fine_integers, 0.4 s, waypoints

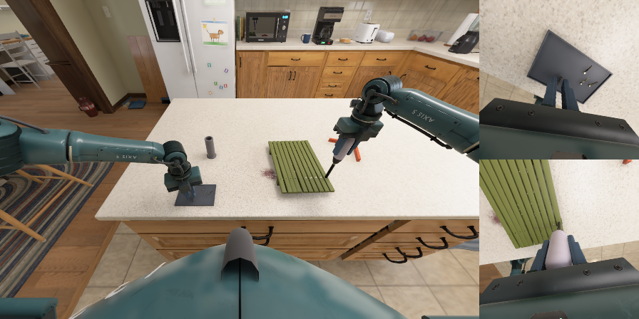R 522 -354 182, 1 1 -100, 4 -100 -1, 33. L 441 186 33, 0 -1 -100, 32 -95 1, 11. Base. Head 0 45. Camera 110 1 549, 71 0 -71, 0 -100 0
52152,-35372,18160,-31340,-584,-183,3319,44110,18562,3289,30952,5014,26,1102,0,0,0,13,7839

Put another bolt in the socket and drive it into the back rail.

52157,-35379,17557,-31327,-508,-154,33,43073,18136,3908,30973,5035,-1,1400,7,5,2,-12,7839
